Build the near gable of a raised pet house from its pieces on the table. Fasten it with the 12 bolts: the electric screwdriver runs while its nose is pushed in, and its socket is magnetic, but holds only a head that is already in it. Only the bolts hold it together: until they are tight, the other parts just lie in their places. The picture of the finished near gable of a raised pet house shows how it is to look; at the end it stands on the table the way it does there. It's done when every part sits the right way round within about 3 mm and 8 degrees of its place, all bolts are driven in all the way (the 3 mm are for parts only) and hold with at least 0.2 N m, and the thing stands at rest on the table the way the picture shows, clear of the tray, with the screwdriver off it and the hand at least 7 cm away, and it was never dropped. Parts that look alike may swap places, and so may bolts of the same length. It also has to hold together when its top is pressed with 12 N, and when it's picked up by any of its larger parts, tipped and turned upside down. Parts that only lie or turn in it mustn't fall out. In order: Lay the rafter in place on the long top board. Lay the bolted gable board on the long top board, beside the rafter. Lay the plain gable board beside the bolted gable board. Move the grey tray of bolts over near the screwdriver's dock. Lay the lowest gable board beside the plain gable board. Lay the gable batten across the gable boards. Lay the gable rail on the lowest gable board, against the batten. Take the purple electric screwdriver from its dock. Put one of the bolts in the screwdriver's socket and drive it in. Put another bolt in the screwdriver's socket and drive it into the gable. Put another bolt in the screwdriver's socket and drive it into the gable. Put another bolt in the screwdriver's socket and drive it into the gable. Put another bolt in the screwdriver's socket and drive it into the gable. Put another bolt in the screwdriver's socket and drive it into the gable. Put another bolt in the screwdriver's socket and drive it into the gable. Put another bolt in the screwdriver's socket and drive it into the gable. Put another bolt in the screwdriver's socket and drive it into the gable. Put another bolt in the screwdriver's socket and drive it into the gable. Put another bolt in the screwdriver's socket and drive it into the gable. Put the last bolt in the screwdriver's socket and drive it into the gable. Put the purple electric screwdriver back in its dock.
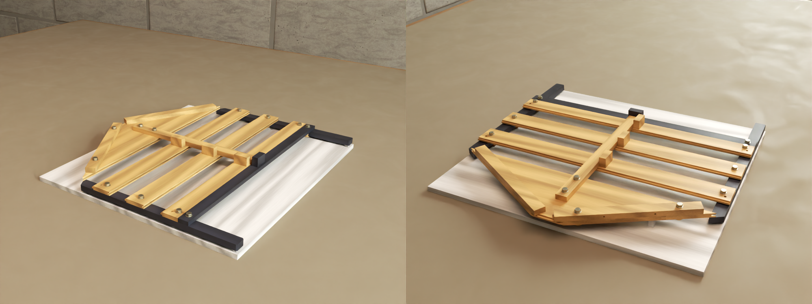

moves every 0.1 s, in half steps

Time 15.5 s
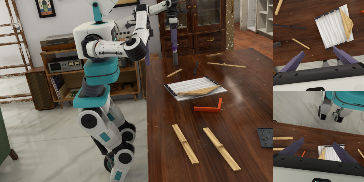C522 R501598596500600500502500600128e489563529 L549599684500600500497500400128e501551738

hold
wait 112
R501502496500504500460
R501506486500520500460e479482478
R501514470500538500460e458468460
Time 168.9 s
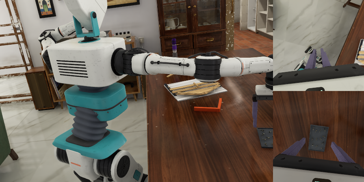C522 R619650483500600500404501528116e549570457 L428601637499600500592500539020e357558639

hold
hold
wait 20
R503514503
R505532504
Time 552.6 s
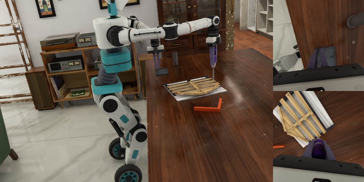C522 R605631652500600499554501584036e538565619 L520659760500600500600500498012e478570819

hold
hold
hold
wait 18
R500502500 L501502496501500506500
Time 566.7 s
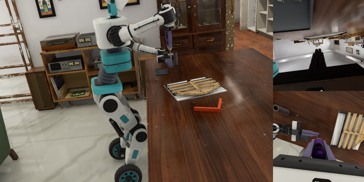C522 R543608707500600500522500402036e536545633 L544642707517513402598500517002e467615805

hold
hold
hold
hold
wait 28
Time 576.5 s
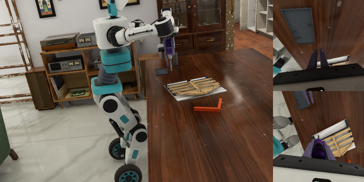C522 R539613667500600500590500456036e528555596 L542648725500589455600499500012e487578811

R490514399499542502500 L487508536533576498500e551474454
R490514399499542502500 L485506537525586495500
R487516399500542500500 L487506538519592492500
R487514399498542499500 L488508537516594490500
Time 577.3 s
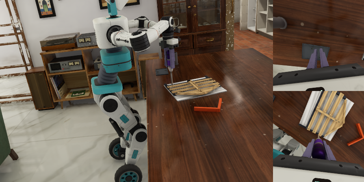C522 R534621626499600500549501413036e494563565 L537651741487599497519500402012e498572799

R497530475498512499500 L499508530502592481500
R498526493 L497512526501584483500
R498510499500500500500 L499514520497568485500
L500522513496546492500
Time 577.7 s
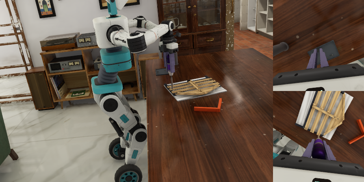C522 R534626624499600500546500411036e490564563 L537654746499600500463500407012e494571804

L499528507498524496500
R502498501 L500526503
L499514502500502500500
hold
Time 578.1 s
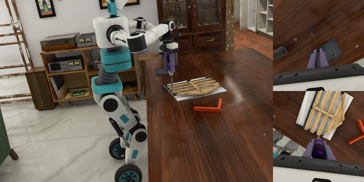C522 R534626624499600500546500411036e490563563 L537659747500600500456500410012e493573805

hold
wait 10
R502500501
R505502504
R506504505
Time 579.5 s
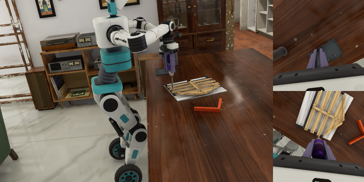C522 R535626625499600500546500411036e491564564 L537659747500600500456500410012e493573805

R506506505
R505506504
R500506503
R500504500
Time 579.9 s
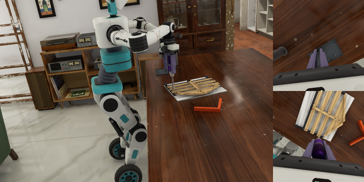C522 R535628625499600500547500411036e492564564 L537659747500600500456500410012e493573805

R500504500
R500504500
R500502500
R500502500
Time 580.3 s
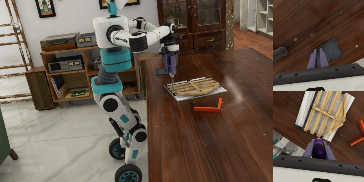C522 R536629625499600500546500411036e492564564 L537659747500600500456500410012e493573805

R500502500
R500502500
R500502500
R499502502
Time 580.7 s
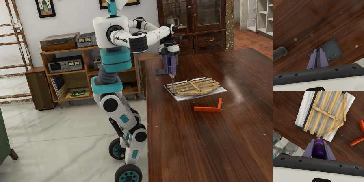C522 R536630625499600500546500411036e492564564 L537659747500600500456500410012e493573805

R499504502
hold
R500498500
hold
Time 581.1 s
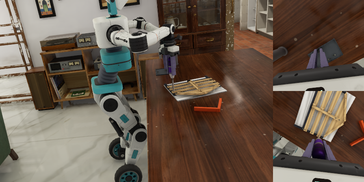C522 R535630625500600500547500411036e492564564 L537659747500600500456500410012e493573805

hold
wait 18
R500500503 L496500502500502500500
R500502503 L491502505500506500500
R500506503 L485506509500506500500
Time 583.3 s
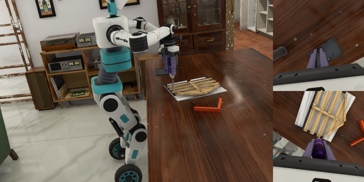C522 R536630625499600499546499411036e493564564 L536659747500600500454500411012e493573806

R502510501 L485508509500504500500
R502512501 L488506506
L492506504500500500500
L496508502
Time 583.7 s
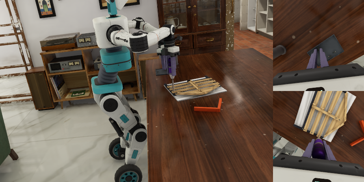C522 R536631625499600499547499411036e493564564 L533660749500600500453500412012e491574808

R500508500 L500510500
L500510500
L500508500
L502508501
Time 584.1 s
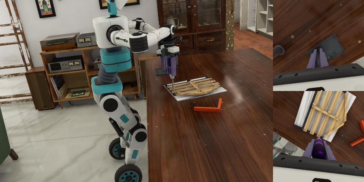C522 R536632625499600499547499411036e493564564 L533662749500600500453500412012e491575808

L502506501
L500504500
hold
R500508500 L500502500500500500495
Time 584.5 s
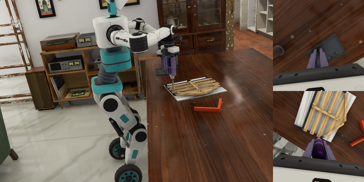C522 R536632625499600499547499411036e493564564 L533663749500600500453500412012e491575807

hold
hold
hold
hold
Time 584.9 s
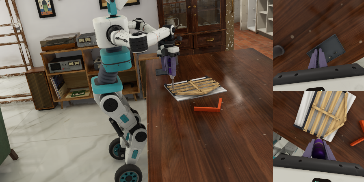C522 R536632625499600499547500412036e492564564 L533663749500600500453500412006e491575808

hold
L500502500500500500497
hold
R500508500
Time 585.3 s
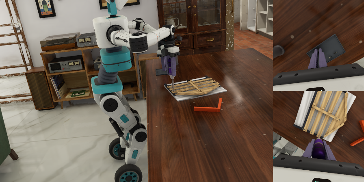C522 R536632625499600499547500412036e492564564 L533663749501600500453500412006e491575808

hold
hold
R502508501 L498500499
L497500497
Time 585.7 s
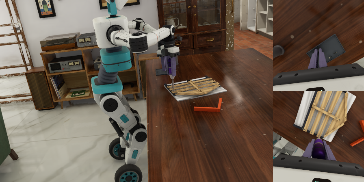C522 R536632625499600499547500411036e492564564 L533663749500600500453500412006e491575808

L494498498
R500508500 L490498500
L489498501
R500508503 L487500500
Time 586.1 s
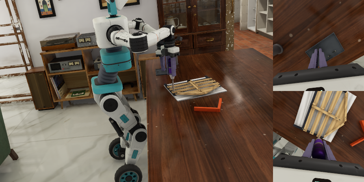C522 R536632625499600499547500412036e493564564 L531663749500600500453500412006e490575808

L489500501
L492500501
R500508500 L494500501
L497502497500500500506
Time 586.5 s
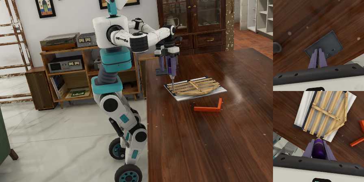C522 R536632625499600499547499412036e493564564 L529663749501600500453500412006e489575809

L498502499
hold
R500508503
hold
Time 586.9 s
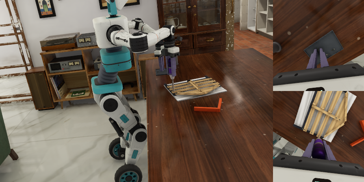C522 R536632625499600499547499411036e493564564 L528663749501600500453500412012e489575809

hold
R500508500
hold
hold
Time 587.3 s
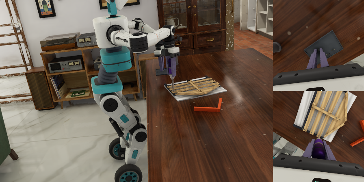C522 R536632625499600499547499412036e493564564 L528663749501600500453500412012e489575809

hold
hold
hold
L501496498
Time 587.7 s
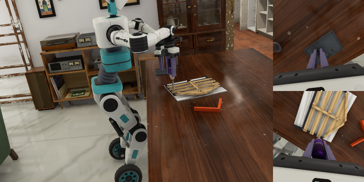C522 R536632625499600499547499412036e493564564 L528663749501600500453500412012e489575809

L501488498
R500508500 L504484498500500500497
L509486495500500500507
L515490491
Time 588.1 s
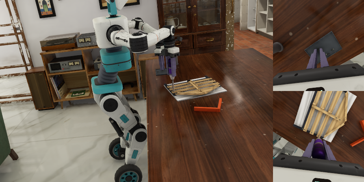C522 R536633625499600499547500412036e493564564 L529660748501600500453500412012e490574809

L518494491
L518496494
L511498496
hold
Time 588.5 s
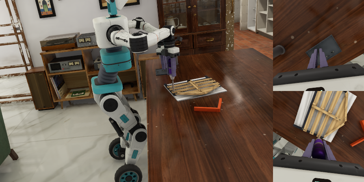C522 R536633625499600499547500412036e492564564 L532659747500600500453500412009e492573807

hold
L500500500
hold
hold
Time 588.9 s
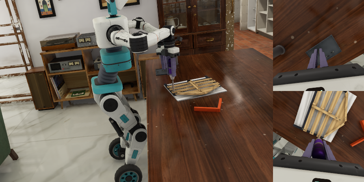C522 R536633625499600499547500412036e492564564 L532659747501600500453500412009e492573807

hold
hold
hold
hold
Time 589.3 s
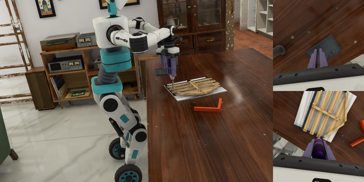C522 R536633625499600499547500412036e492564564 L532659747501600500453500412009e492573807

hold
hold
hold
hold
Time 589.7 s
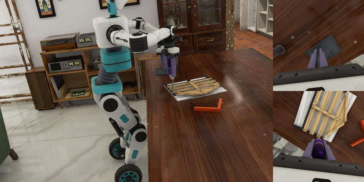C522 R536633625499600499547500411036e492564564 L532659747501600500453500412009e492573807

L500502500500502503500
R500504500 L500508500500506503500
R505502504499500504500 L498514499500506500500
R514502509491500514500 L498514499500504500500
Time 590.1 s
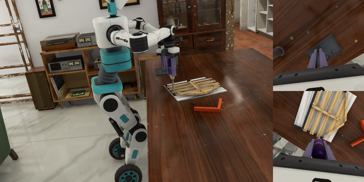C522 R536632625498600499547500412036e494564565 L532660747500600500450500413009e492574807

R523502516484500520500 L500512500
R525506520481502523500 L502510501
R523510519480500522500 L500508500
R523512519480500522500 L500506500
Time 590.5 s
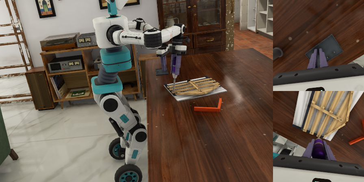C522 R541632629480597484547495412036e513564577 L532662747500600500450500414009e492575806

R520508516485500519500 L500506500
R509498508492500509500
R500484503 L500502500500500500496
R499462502e495480496
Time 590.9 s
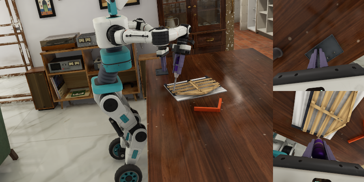C522 R543632631472593477547493412036e520564585 L532663747500600500450500414009e492575806

R501452514501502498500e502466504
R502450542504504495500
R499456568505506494500e522472530
R496466587508508491500 L500502500500500500497e501496498
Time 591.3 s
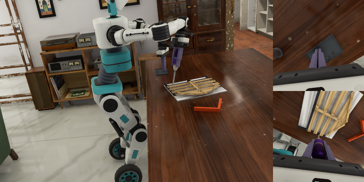C522 R543622640474595480544493411036e523558588 L532663747500600500450500414002e492576806

R499474597509510489500
R498474601509510489500
R498474601509510489500 L498502499
R504472603507510488500
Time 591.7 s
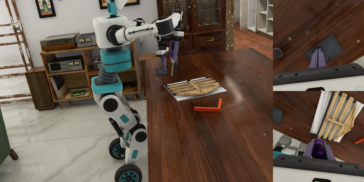C522 R542616662482597488537495407036e529553599 L532663747500600500450500414002e492575806

R502474602507510488500 L498496499
R499472602509510489500 L500480500
R498472601509510486500 L503464497500494500500
R500472601509510486500 L502464494503482503500
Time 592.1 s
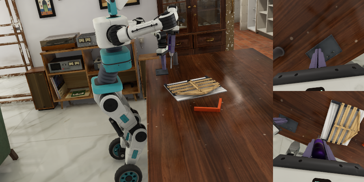C522 R542611684490599494530497405036e535549615 L533659746500600500451500413002e492573807

R503474601507510488500 L503472487504464508500
R504476596507510488500 L505480481503436513500
R501484581506508489500 L505486475502414517500
R498500550503506493500 L505488468500408518500
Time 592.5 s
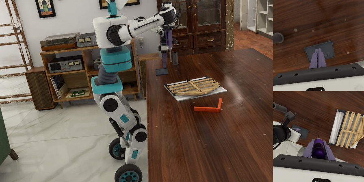C522 R543606705498600499523499403036e537545631 L533654742490600500494500400002e496573802

R500510523 L508488465498406519500
R501508506 L509488466493406518500e505504494
Re500498497 L511488468489406517500
L512488466487404516500
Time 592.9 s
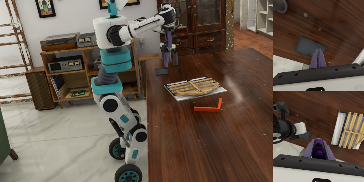C522 R543608708500600499521500402036e537546634 L536651735481597485561500421002e498574800

L516488464484404513500
L518490465482406509500
L521486465479408506500
L519488464473416504500
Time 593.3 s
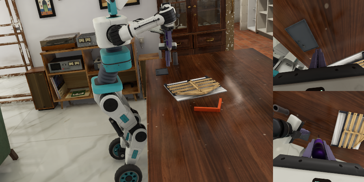C522 R543608708500600499521500402036e537545633 L540649727493592462598500481002e492576806

L517488463466430501500
L514488460456450497500
L511486455444468493500
L505488453435486488500
